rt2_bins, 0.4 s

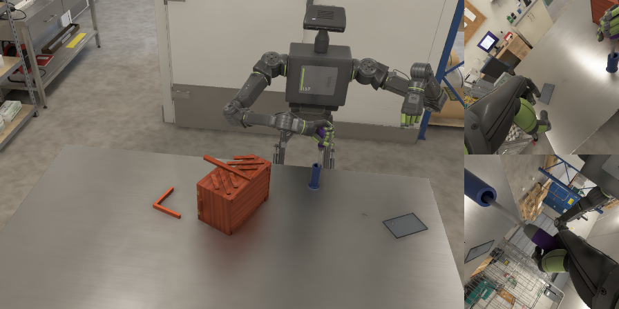R 485 73 1019, 50 84 -20, -86 48 -16, 0, tips 35 59 105, 20 34 71, 5 35 72, -10 33 68, -22 38 54. L 411 331 1078, 0 0 -100, -97 26 0, 19, tips 16 -23 107, 17 -70 108, 6 -44 74, -10 -40 66, -21 -39 60. Base. Camera 2040 -157 2090, -79 -9 -60, -13 99 1

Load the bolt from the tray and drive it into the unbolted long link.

0 123 118 189 128 128 128 255 128 128 128 128 128 128 128 128 128 129 128 127 129 128 129 128 128 128 128 128 128 205 128 128 128 128 128 128 128 128 128 128 128 128 128 128 128 128 128 128
